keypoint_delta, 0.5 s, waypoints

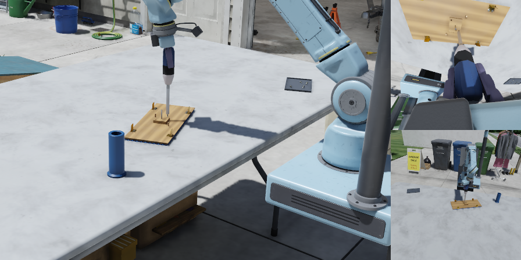R -55 485 1736, 17 98 2, -9 0 100, 33. Base. Camera 680, 1 37 93, 100 -4 0

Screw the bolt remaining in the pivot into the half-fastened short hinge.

R467463474495500528505500463 B500500500
